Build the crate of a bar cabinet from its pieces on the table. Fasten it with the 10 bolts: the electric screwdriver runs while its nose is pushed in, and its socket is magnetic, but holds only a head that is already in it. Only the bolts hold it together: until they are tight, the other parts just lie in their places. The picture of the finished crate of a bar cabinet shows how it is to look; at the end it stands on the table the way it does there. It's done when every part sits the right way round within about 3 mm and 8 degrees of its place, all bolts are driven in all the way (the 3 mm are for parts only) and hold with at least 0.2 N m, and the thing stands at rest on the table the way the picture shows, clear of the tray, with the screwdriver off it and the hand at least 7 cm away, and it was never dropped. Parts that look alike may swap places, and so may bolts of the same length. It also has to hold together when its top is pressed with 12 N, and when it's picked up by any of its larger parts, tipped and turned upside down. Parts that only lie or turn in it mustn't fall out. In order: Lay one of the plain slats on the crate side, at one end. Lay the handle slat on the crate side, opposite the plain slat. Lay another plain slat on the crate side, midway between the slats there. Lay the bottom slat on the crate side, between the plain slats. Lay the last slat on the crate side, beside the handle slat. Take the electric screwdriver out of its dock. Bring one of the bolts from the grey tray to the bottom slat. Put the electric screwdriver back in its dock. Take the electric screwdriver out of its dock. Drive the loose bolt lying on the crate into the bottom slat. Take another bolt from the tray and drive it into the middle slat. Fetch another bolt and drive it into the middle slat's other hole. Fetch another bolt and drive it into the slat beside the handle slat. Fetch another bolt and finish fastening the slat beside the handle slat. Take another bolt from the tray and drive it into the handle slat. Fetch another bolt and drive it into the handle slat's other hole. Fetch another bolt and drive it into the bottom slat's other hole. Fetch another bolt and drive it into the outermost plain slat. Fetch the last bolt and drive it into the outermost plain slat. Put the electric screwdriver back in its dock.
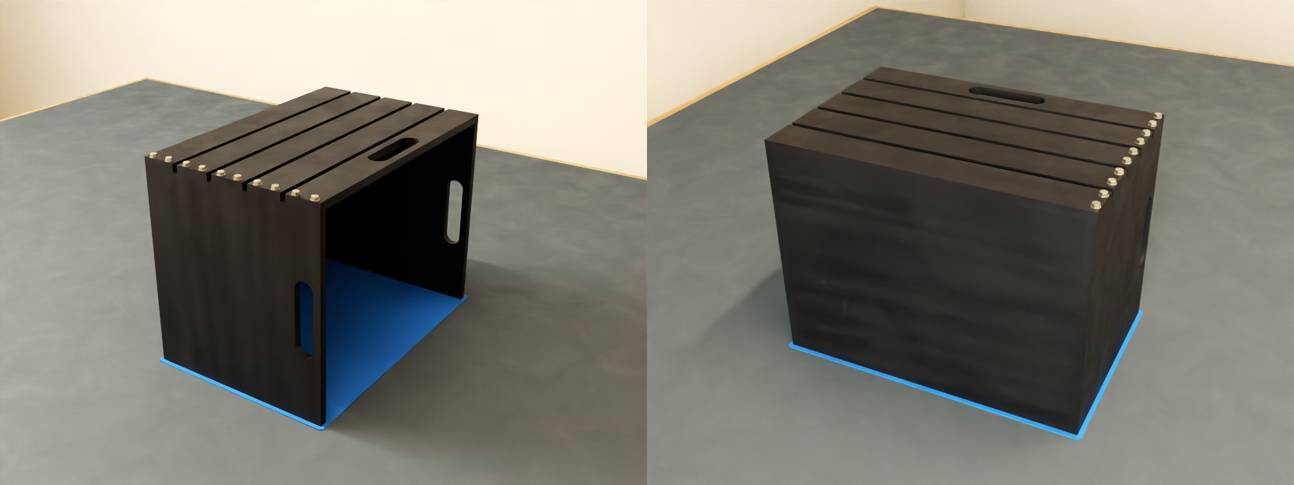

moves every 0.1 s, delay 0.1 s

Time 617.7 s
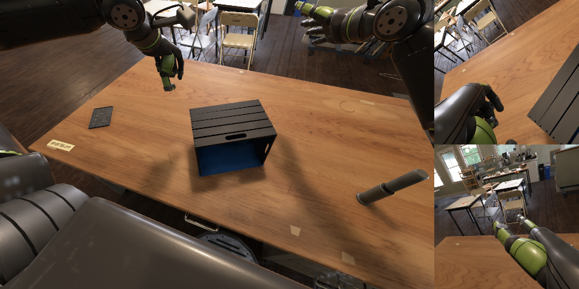C553 R550547375428560535539494592048t568587587i534646593m506654602r477648594l451623584e608562277 L472570356503599488482488402029t516483607i516423607m506456574r490459566l479461560e394525306

R555508498507511513500
R555510493507510512500 L499499499501500501500
R554511490507509511500e516518469
R552510487507508510500
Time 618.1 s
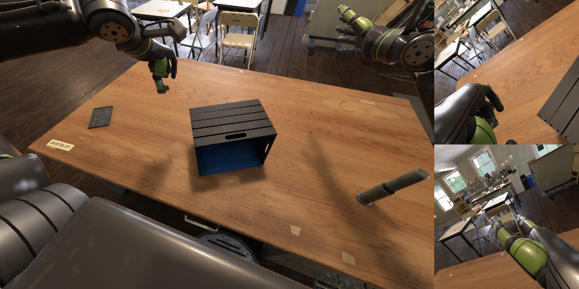C553 R577550377426539555557495582048t568587587i534646593m506654602r477648594l451623584e615571265 L467570356501600500482500402029t516483607i516423607m506456574r490459566l479461560e391528303

R551508482507507509500
R550509478507506508500
R548509474507505508500
R547511472507505507500
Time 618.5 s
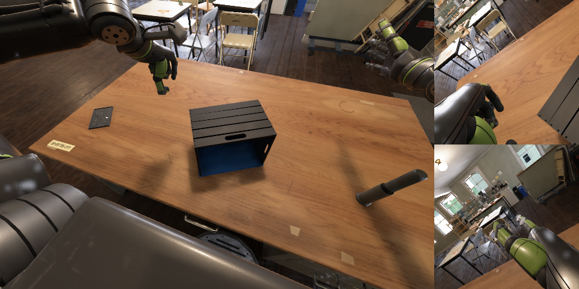C553 R596554372428524565566495575048t568587587i534646593m506654602r477648594l451623584e621578251 L467571356500600500482500402029t516483607i516423607m506456574r490459566l479461560e390528304

R545511469506504507500 L500499499
R542510466506502506500
R540511464506501505500
R538512463506501504500
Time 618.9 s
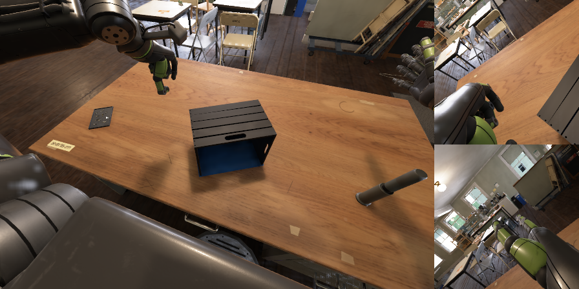C553 R618559358430509571571495570048t568587587i534646593m506654602r477648594l451623584e625582235 L467571357500600500482500402029t516483607i516423607m506456574r490459566l479461560e390528304

R535514462505500504500
R532518461505499504500
R528522461504498504500
R524527462503497503500
